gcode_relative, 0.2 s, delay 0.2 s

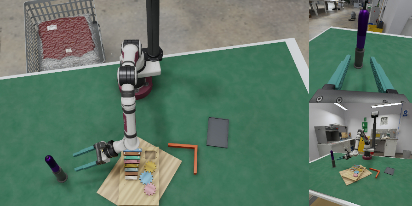R 415 -289 134, 6 -94 -34, -100 -6 1, 52. Camera 978 -49 1504, -50 7 -87, 16 99 -1

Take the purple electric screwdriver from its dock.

G91 G1 X0.8 Y-17.0 Z-0.6 A0.1 B-0.1 C-0.6 S52.2
